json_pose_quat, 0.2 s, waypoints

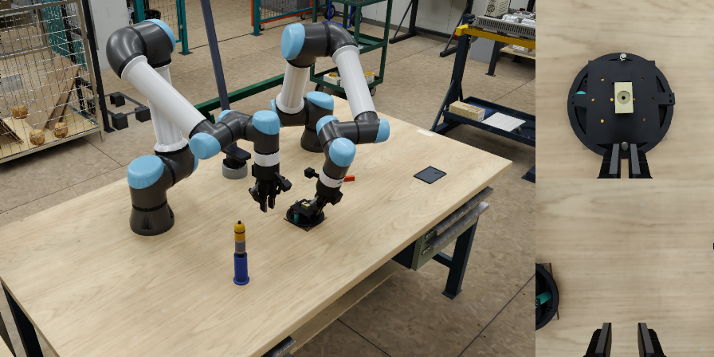R 404 -203 151, 2 0 -100, -2 -100 0, 24. L 461 -24 77, -34 7 -94, 3 100 6, 6. Camera 1393 -1133 1067, -62 59 -52, 68 73 0
{"right": {"position": [0.404, -0.203, 0.151], "rotation": [0.000, 1.000, -0.008, 0.010], "gripper": 0.024}, "left": {"position": [0.461, -0.024, 0.077], "rotation": [0.173, -0.010, -0.984, -0.033], "gripper": 0.006}}

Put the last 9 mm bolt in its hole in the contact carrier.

{"right": {"rotation": [0.001, 1.000, -0.008, 0.010]}, "left": {"position": [0.461, -0.024, 0.076], "gripper": 0.007}}
